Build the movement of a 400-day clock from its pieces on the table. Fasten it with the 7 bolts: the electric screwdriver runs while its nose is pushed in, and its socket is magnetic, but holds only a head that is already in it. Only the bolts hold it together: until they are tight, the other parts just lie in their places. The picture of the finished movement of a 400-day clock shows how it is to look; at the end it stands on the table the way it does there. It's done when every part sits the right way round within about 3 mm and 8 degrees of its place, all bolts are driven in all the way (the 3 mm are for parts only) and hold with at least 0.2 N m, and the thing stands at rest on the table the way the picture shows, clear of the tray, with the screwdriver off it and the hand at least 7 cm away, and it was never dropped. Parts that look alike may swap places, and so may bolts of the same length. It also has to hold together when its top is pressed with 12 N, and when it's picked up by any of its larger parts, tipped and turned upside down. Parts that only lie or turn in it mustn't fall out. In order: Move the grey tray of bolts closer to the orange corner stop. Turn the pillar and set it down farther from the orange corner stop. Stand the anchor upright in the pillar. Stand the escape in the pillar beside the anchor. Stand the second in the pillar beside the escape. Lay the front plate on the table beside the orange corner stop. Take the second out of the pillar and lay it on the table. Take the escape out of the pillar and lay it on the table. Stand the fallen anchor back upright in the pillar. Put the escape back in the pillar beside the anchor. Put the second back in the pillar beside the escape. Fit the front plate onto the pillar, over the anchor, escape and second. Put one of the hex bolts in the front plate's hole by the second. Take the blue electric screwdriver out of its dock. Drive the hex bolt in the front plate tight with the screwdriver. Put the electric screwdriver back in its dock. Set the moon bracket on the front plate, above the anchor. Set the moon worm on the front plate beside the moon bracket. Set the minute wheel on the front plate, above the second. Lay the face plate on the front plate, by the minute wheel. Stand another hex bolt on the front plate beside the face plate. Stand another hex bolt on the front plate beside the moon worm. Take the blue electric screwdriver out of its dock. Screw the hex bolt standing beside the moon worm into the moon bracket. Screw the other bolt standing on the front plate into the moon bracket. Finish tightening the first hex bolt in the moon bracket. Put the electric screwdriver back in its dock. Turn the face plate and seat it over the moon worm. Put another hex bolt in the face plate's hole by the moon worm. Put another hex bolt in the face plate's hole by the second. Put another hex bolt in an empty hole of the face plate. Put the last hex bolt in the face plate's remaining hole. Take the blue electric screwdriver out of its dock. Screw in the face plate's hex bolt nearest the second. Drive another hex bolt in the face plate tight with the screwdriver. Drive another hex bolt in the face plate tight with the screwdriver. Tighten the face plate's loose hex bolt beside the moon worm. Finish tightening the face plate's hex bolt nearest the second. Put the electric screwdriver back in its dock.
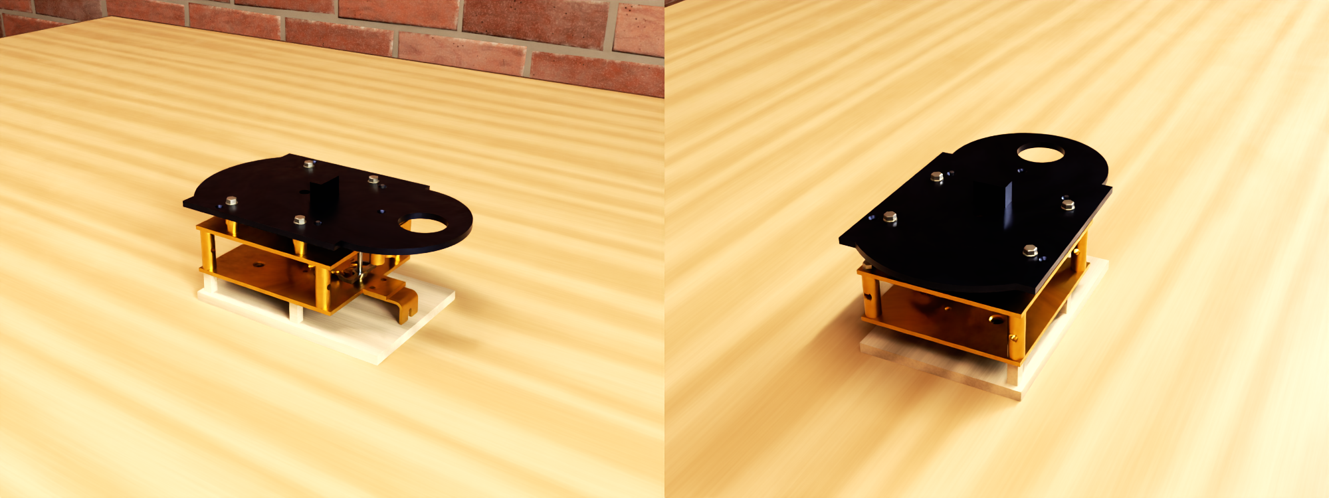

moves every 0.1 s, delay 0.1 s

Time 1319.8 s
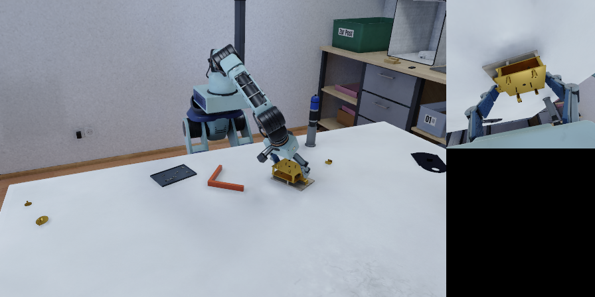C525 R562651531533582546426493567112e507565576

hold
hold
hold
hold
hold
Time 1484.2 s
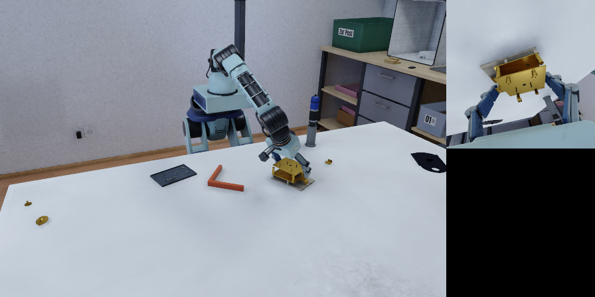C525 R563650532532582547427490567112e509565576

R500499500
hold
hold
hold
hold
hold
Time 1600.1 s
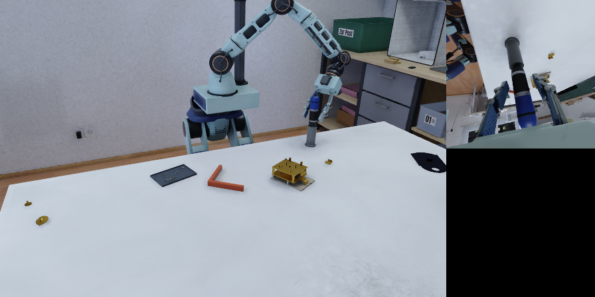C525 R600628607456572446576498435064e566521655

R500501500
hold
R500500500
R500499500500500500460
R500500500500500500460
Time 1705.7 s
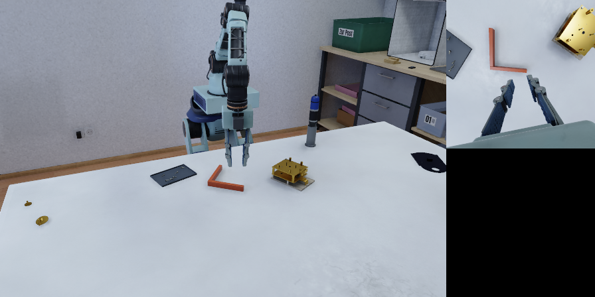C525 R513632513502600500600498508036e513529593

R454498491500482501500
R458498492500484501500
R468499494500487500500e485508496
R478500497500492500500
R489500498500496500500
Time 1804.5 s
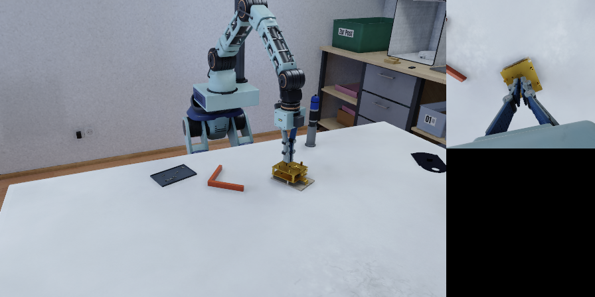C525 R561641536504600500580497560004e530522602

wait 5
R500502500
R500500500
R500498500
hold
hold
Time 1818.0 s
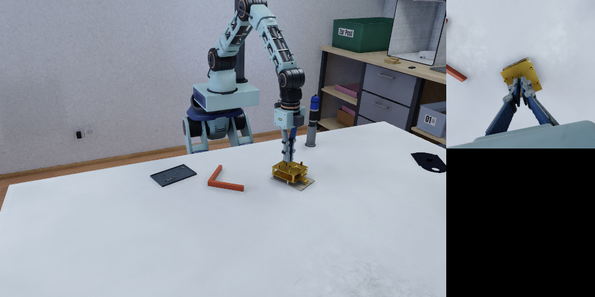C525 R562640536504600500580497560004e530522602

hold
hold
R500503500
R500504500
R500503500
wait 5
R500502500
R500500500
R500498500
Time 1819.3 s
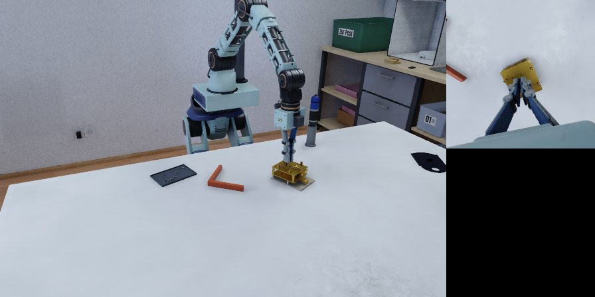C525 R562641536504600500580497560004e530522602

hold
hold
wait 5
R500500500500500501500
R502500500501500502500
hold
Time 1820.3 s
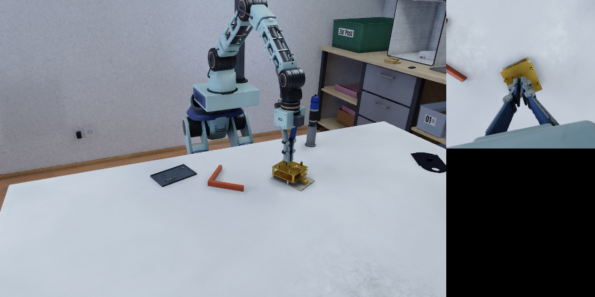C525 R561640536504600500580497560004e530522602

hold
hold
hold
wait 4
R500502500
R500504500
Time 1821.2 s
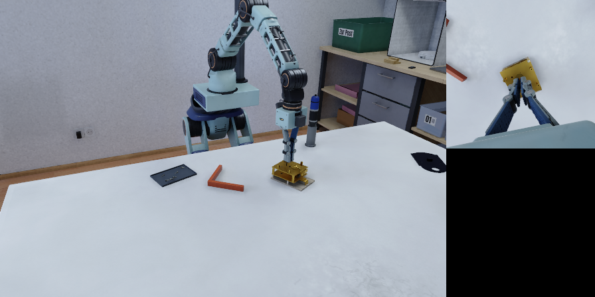C525 R562640536502600501580497560004e531523602

hold
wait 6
R500500500
R500498500
hold
hold
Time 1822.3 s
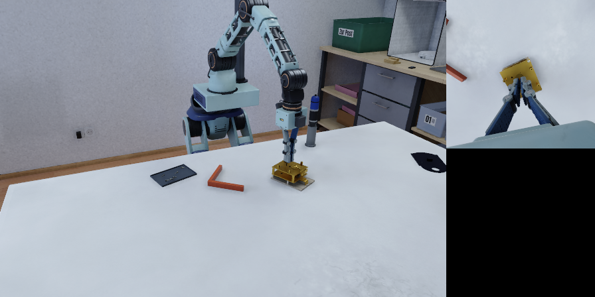C525 R562640536502600501580497560004e531523602

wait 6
R498500500500500499500
R498500500501500498500
hold
R499500500
R500500500
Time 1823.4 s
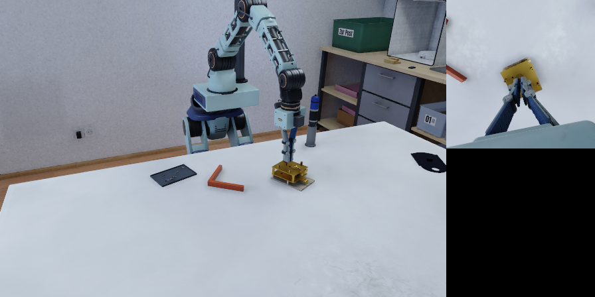C525 R561640536504600502580496560004e530523602

hold
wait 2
R500500500500500501500
R500500499
hold
hold
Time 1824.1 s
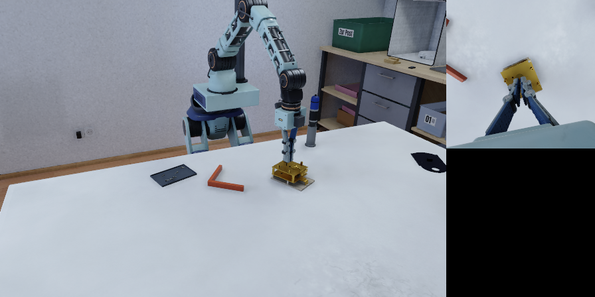C525 R561640536503600502580496560004e530523601

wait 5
R500501500
R500503500
R500504500
hold
hold
hold
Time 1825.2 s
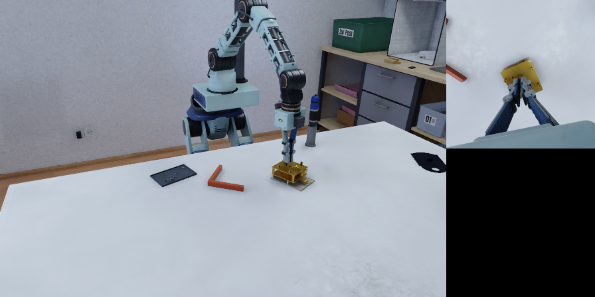C525 R561641536503600502580496560004e531523601

hold
hold
hold
R500501500
R500499500
R500498500
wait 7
R501500499
R502500499
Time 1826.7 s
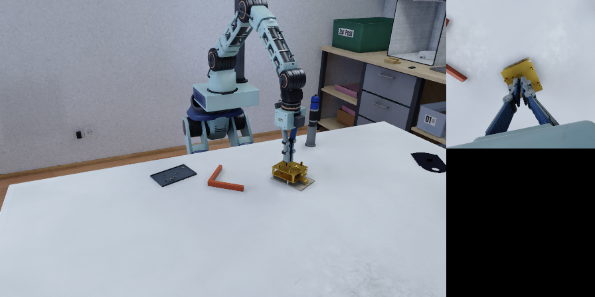C525 R561640536503600502580496560004e530523601

hold
R501500500
hold
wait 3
R500500500499500500500
R500500501498500500500
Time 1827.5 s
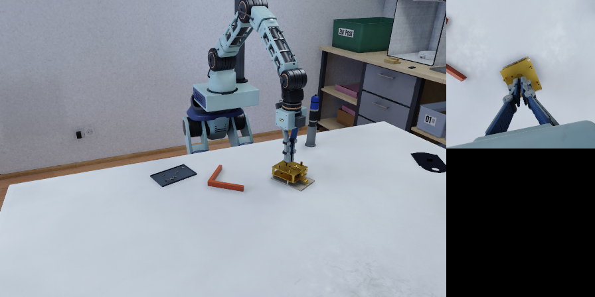C525 R562640535503600502580496560004e531524601

hold
R500499500
hold
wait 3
R499500500
R499500500501500499500
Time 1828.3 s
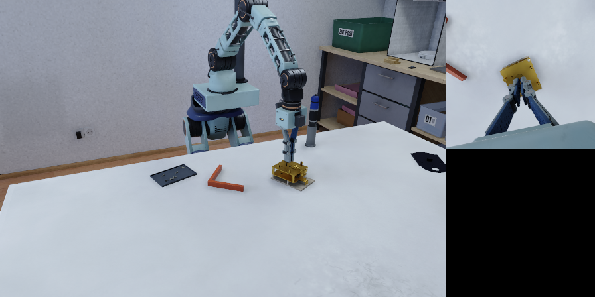C525 R562640536503600500580497560004e531523602

hold
hold
hold
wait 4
R500502500
R500504500
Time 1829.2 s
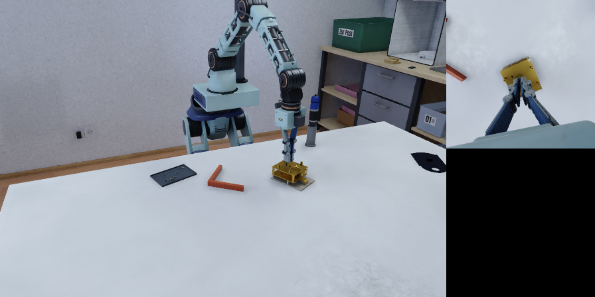C525 R562640536504600501580496560004e530523602

R500504500
R500502500
hold
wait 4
R500502500
R500504500
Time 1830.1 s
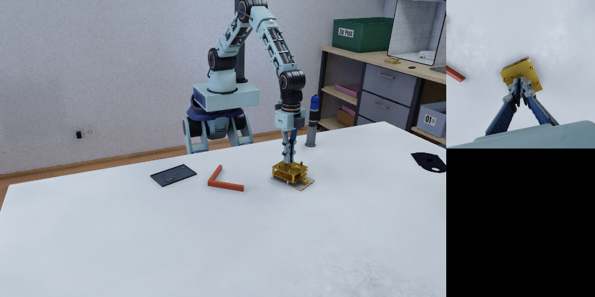C525 R562641536504600501580496560004e530523601

R500505500
R500503500e500505501
hold
hold
hold
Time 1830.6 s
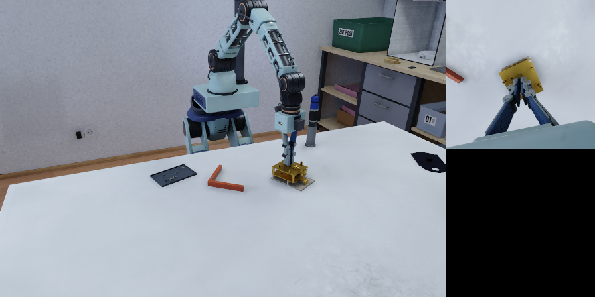C525 R562643536504600501580496560004e531525601

hold
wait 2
R500501500
R500502500
R500502500
hold
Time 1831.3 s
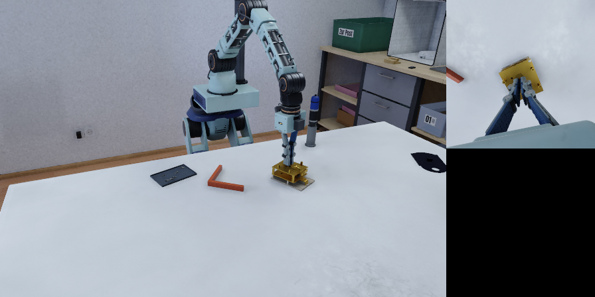C525 R562643535504600501580496560004e531525601

hold
hold
hold
hold
hold
R500501500
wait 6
R500500500500500500514
R500500500500500500503
hold
hold
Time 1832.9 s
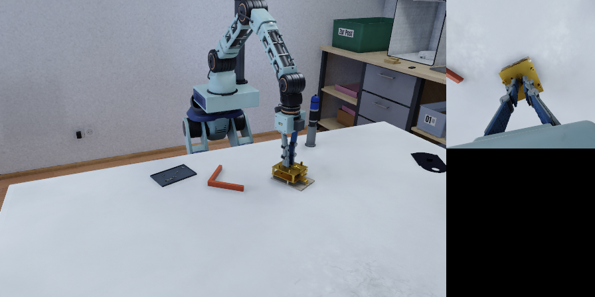C525 R562644535504600501580496560014e531525601

R500500500500500500509
hold
hold
hold
hold
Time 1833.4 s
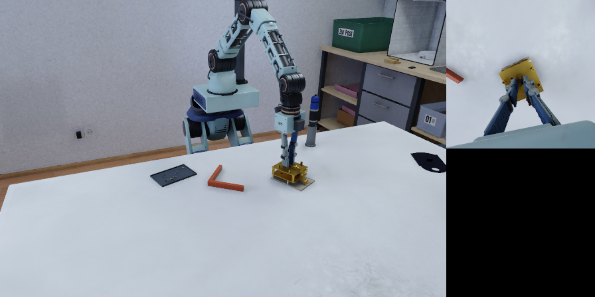C525 R562644535504600501580496560016e531525601

R500498500
R500495500
R500490500
R500486500
R500483500
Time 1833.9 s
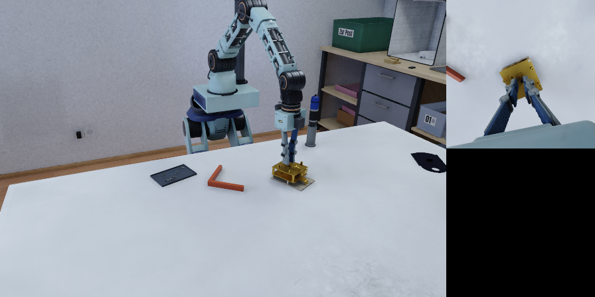C525 R562641535504600501580496560016e530524602

R500484500
R500487500
R500491500
R500496500
hold
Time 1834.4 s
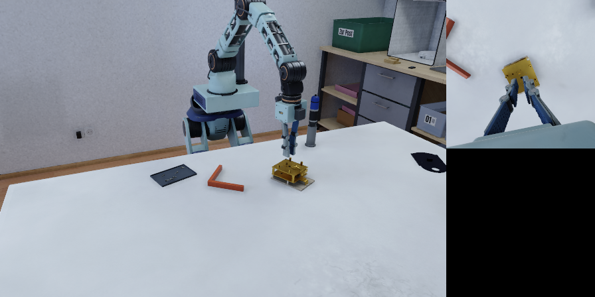C525 R562634536504600501580496560016e529521604

hold
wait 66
R502500498500498500500
R506499495500494500540
R512499489500488501540
R519498483499481501540
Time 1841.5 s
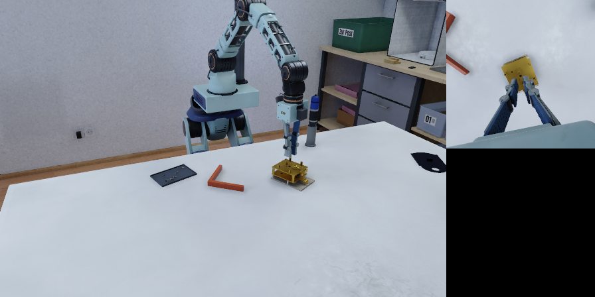C525 R563634534504600501576496565020e529522603

R526497477499474501540
R530496473500469501540
R530496473500469501540
R527497476499473501534
R521497482499479500500
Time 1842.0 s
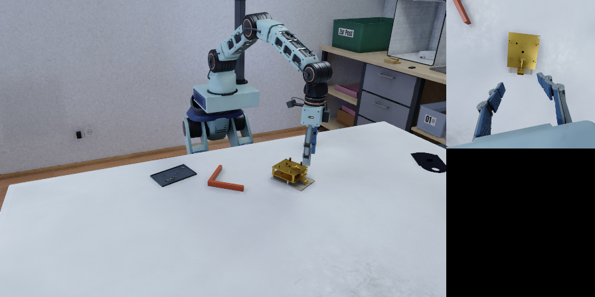C525 R576632522501600502539497592085e535537594

R514499488500486500500
R506500493499493500500
R503500497499497500500
hold
hold
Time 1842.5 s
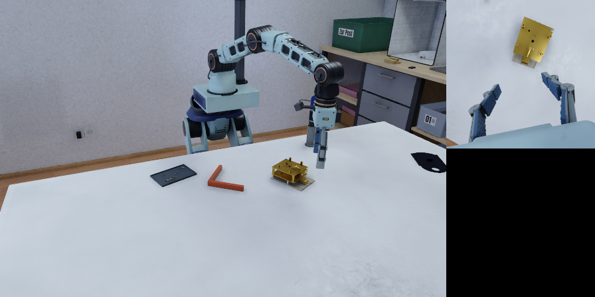C525 R582631517500600502515498599104e539548590

hold
hold
B500502500
B500504500
B500507500
B500509500
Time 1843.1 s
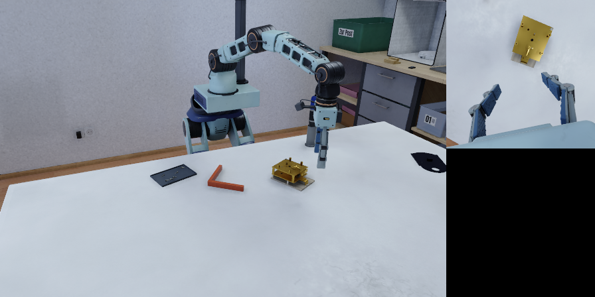C525 R583631517500600502516498599104e540548590

B500511500
B500514500
B500517500
B500519500
B500521500
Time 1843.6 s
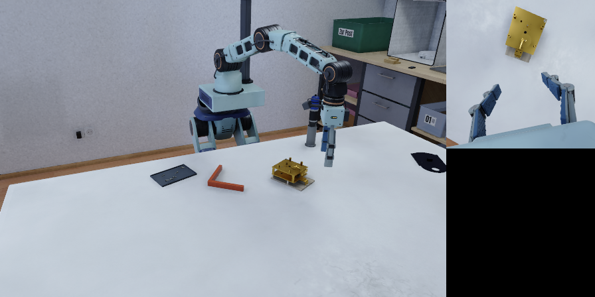C525 R589631519500600502516498599104e546548593

B500522500
B500524500
B500527500
B500529500
B500530500
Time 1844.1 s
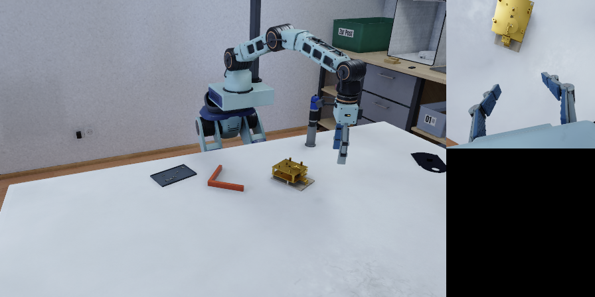C525 R603631524500600502516498599104e558548597

B500532500
B500534500
B500535500
B500535500
B500537500
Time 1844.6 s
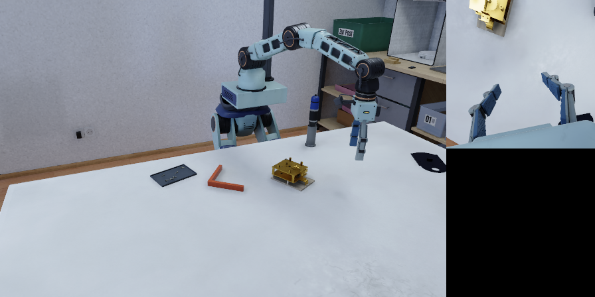C525 R620631531500600502516498599104e575548604

B500538500
B500539500
B500540500
B500539500
B500539500
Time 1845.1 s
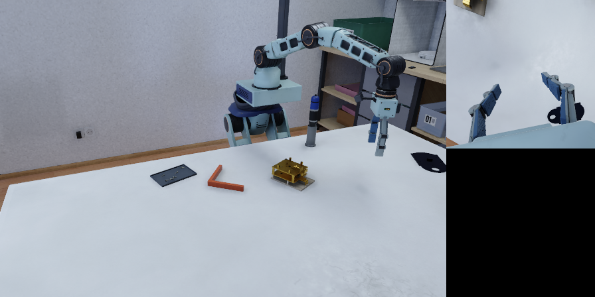C525 R638631538500600502516498599104e594548611

B500540500
B500541500
B500540500
B500539500
B500539500
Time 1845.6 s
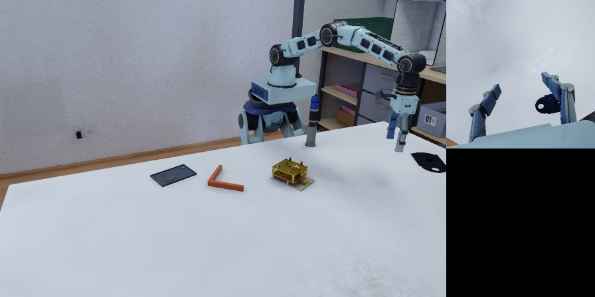C525 R658631546500600502515498599104e614548619

B500539501
B500538501
B500536500
B500534500
B500534500
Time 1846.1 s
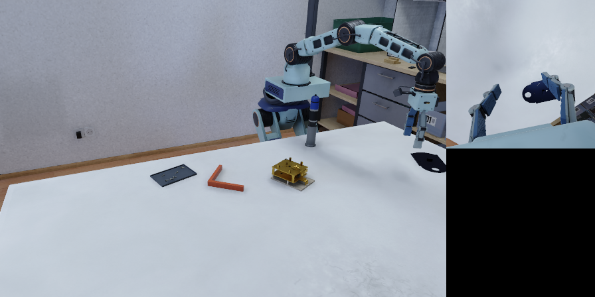C525 R679631554500600502515498599104e634548627

B500532500
B500531500
B500529500
B500527500
B500526500
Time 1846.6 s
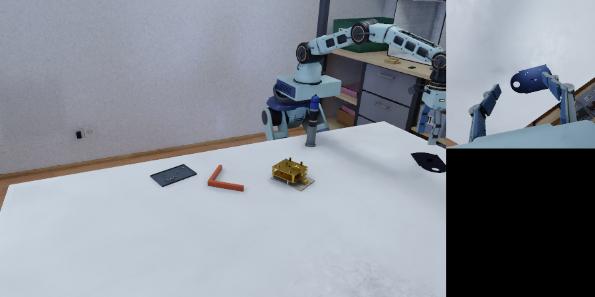C525 R695631560500600502515498599104e650548633

B500524500
B500521500
B500519500
B500516500
B500514500
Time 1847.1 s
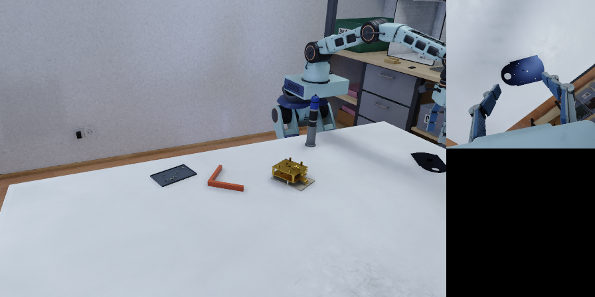C525 R706631564500600502515498599104e662548638

B500512500
B500510500
B500507500
B500504500
hold
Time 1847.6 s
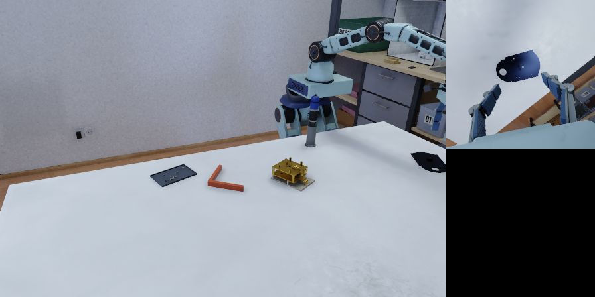C525 R711631566500600502515498599104e668548640

hold
hold
hold
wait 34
R499504500
R497508500500500500460
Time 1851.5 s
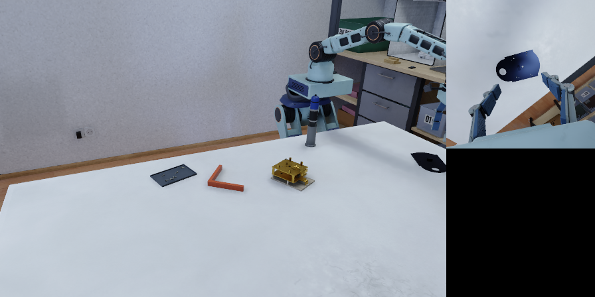C525 R711631566500600502515498599104e668548640

R495515499500500500460
R493521499500500500460
R493526499500501500460
R494528499501501500460
R497524499500500500463
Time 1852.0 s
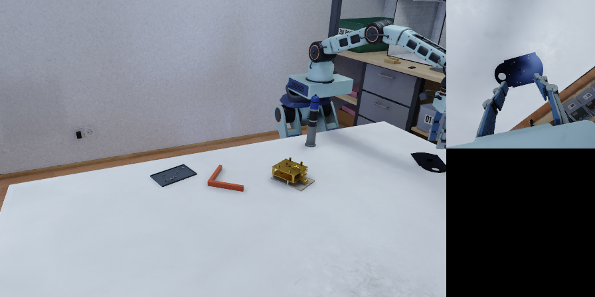C525 R709639566500600502515498599068e667550639

R498519500
R499511500
R500507500
hold
hold
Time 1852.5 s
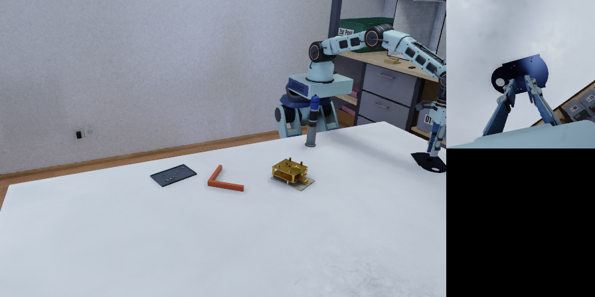C525 R708649566500600502516498599024e667553637

hold
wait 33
R500501500
R500503500
R500505500
R500508500
